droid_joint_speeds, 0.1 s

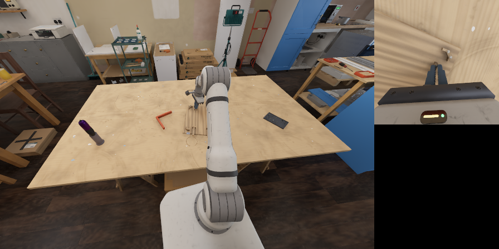R joints 13 50 75 7 51 66, 721 -126 39, 10 8 -99, 99 11 11, 6. Torso joints 405. Base. Head -14 48. Camera 0 130 675, 65 -17 -74, -25 -97 0

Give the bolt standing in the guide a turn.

[-0.02, -0.03, 0.06, -0.07, -0.08, 0.71, 1.00, 0.000, 0.000, 0.000, 0.00, 0.00, 0.00]
